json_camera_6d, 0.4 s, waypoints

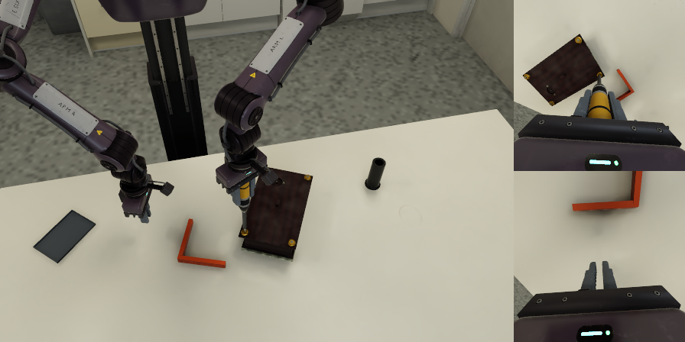R -305 124 1224, 0 64 77, -11 77 -64, 11. L -32 58 1064, 1 64 77, -77 49 -40, 30. Base. Camera 1100, -1 -64 -77
{"right": {"position": [-0.305, 0.124, 1.224], "rotation": [0.994, 0.080, -0.069, -0.106, 0.765, -0.635], "gripper": 0.011}, "left": {"position": [-0.032, 0.058, 1.064], "rotation": [0.632, 0.591, -0.501, -0.775, 0.489, -0.401], "gripper": 0.030}, "base": [0.000, 0.000, 0.000]}

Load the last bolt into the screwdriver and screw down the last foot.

{"right": {"position": [-0.305, 0.123, 1.224], "rotation": [0.994, 0.080, -0.069, -0.106, 0.765, -0.635], "gripper": 0.011}, "left": {"position": [-0.034, 0.059, 1.063], "rotation": [0.632, 0.592, -0.501, -0.775, 0.488, -0.401], "gripper": 0.000}, "base": [0.000, 0.000, 0.000]}
